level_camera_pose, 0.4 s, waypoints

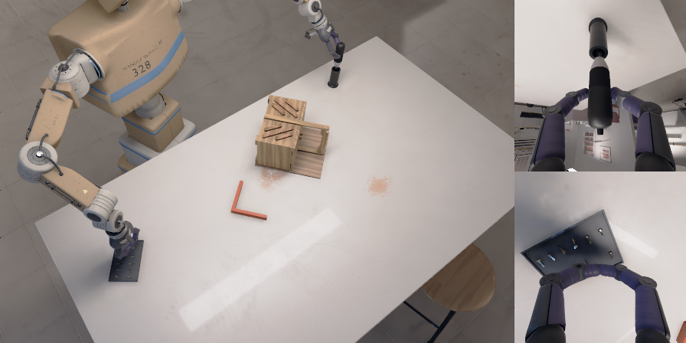R -419 1342 570, 4 100 6, 45 -7 89, 0, tips 0 -7 129, 0 5 130. L 341 1192 1369, 59 80 -14, 24 0 97, 28, tips 0 22 145, 0 -23 146. Base. Camera 2135, 0 84 55, 100 0 0
R395835393504600506545493589000t500500500i500500500 L585798592559580486524500597028t500500500i500500500 B500500500

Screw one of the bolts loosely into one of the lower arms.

R402828403519597515534480592000t500502498i500497498 L585779591558580485525500597014t500472487i500541478
